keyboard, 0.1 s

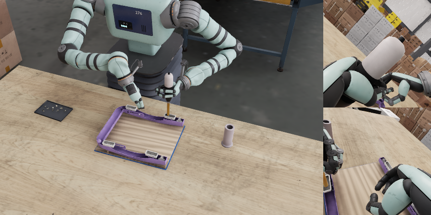R -76 983 1187, 28 92 27, 29 18 -94, 2, tips 15 29 90, 15 50 91, 5 37 62. L -12 935 1221, -99 -2 -14, -14 -4 99, 0, tips 13 -31 102, 17 -37 103, 4 -35 101. Base. Camera 1132, 0 64 77, 100 -1 0

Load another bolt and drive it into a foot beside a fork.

L> f1
